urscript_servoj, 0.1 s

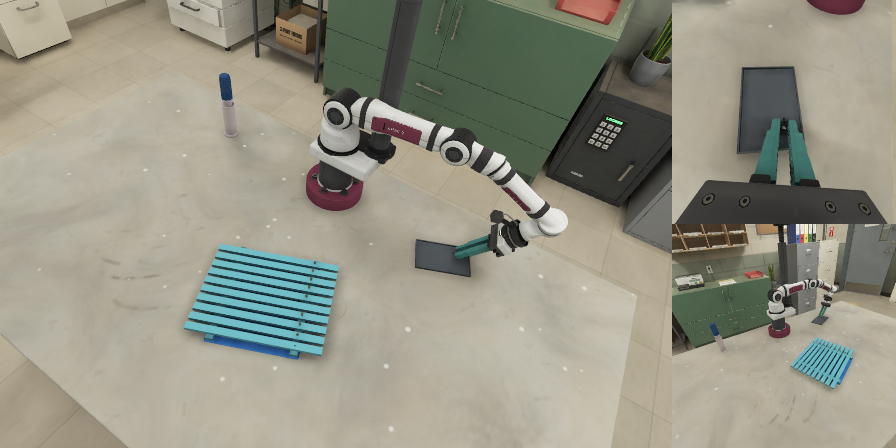R joints -94 81 37 -53 127 -56, 2 410 18, 17 -62 -77, -96 -27 0, 11. Camera 809 435 902, -59 -30 -75, -54 84 9
servoj([-1.6405, 1.4106, 0.6438, -0.9247, 2.2210, -0.9750])
rq_move(220)

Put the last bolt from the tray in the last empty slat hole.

servoj([-1.6409, 1.4149, 0.6400, -0.9232, 2.2186, -0.9732])
